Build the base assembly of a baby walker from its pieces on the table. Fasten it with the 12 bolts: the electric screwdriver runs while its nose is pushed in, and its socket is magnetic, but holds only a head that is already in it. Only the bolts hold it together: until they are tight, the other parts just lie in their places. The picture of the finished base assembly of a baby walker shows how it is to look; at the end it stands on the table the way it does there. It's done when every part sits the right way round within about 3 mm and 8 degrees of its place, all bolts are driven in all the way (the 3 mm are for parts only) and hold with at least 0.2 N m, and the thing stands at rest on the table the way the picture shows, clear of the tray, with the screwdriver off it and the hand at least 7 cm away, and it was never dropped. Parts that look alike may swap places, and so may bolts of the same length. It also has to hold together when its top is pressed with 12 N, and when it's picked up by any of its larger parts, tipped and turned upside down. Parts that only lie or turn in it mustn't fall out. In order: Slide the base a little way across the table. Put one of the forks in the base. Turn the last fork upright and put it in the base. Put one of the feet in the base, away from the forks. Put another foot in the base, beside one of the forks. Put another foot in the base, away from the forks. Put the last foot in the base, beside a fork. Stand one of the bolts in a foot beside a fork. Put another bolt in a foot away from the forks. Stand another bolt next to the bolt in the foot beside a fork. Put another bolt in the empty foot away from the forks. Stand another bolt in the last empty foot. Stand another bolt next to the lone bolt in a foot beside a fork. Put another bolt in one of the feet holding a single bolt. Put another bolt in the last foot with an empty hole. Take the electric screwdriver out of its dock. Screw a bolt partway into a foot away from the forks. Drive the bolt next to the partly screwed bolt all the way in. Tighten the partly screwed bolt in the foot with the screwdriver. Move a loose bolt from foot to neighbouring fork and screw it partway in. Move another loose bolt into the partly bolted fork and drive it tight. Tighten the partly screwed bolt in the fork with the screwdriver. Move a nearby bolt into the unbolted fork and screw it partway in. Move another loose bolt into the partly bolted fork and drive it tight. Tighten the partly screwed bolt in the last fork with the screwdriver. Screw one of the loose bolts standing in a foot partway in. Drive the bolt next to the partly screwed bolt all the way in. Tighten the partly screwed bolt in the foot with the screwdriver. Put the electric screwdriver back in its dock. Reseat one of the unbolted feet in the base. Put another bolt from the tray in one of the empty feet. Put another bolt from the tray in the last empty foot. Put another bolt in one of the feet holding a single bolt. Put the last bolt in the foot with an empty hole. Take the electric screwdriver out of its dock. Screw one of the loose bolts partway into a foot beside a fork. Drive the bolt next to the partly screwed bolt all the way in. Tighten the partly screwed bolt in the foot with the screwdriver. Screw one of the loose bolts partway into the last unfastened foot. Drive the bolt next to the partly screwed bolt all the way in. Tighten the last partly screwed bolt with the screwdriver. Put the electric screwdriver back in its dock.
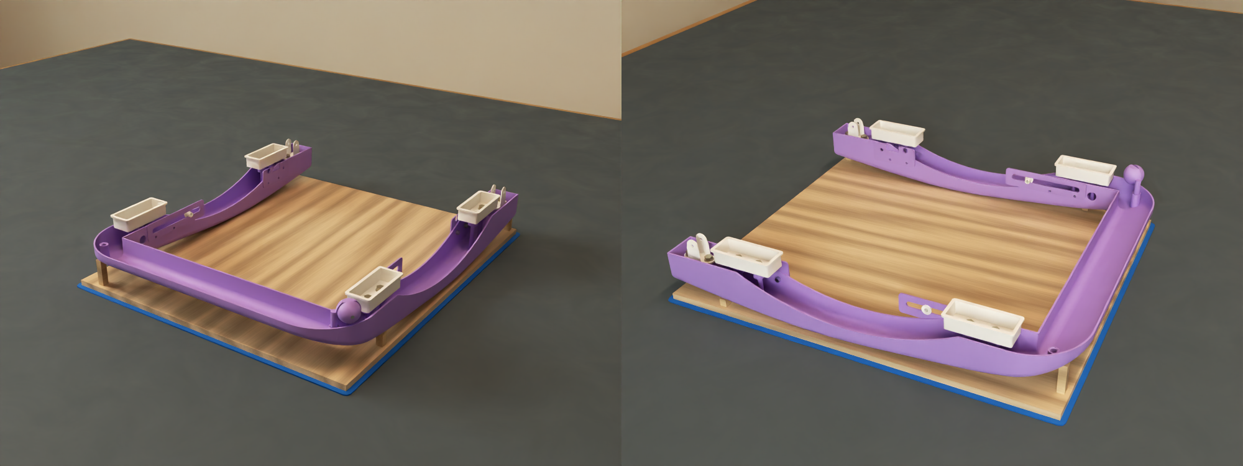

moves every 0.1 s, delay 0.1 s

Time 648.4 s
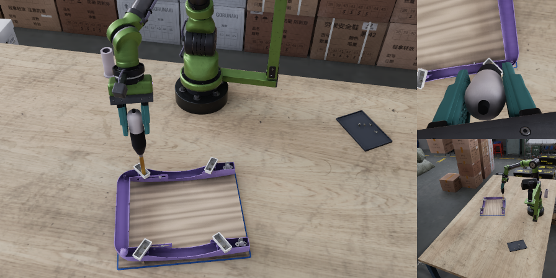C546 R457690441504596471401501488038e490610522

R500500500
hold
hold
hold
hold
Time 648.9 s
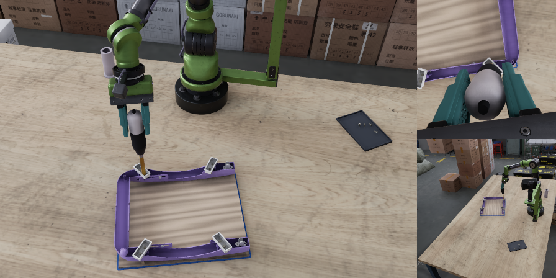C546 R458690441504596471401501488038e490610522

hold
hold
hold
R500500500
hold
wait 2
